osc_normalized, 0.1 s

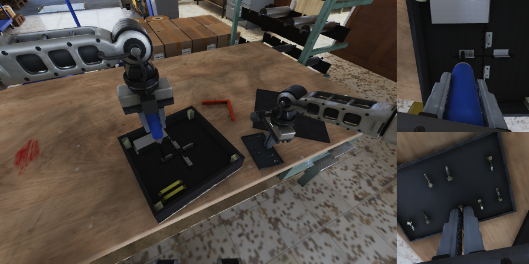R 495 -268 775, 0 0 -100, 99 14 0, 5. L 431 111 946, 0 0 -100, 33 -94 0, 31. Base. Head -1 48. Camera 118 -1 1267, 67 -1 -75, -1 -100 0

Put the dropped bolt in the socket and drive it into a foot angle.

[-0.001, 0.004, -0.002, 0.000, 0.000, 0.000, 0.87, 0.000, -0.001, -0.007, 0.000, 0.000, 0.000, 0.99, 0.000, 0.000, 0.000, 0.000, 0.000]
